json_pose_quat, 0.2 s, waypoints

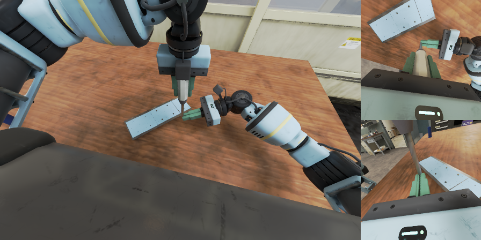R 455 55 850, -35 90 -24, 93 36 0, 2. L 451 66 988, 0 0 -100, 17 -99 0, 30. Base. Camera 198 15 1245, 51 12 -85, 22 -97 0
{"right": {"position": [0.455, 0.055, 0.850], "rotation": [0.508, -0.444, -0.652, -0.347], "gripper": 0.002}, "left": {"position": [0.451, 0.066, 0.988], "rotation": [0.001, 0.996, 0.084, -0.001], "gripper": 0.030}, "base": [0.000, 0.000, 0.000]}

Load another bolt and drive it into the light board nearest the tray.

{"right": {"position": [0.455, 0.055, 0.851], "rotation": [0.510, -0.442, -0.651, -0.348], "gripper": 0.013}, "left": {"position": [0.451, 0.066, 0.985], "rotation": [0.001, 0.997, 0.083, -0.001], "gripper": 0.014}}
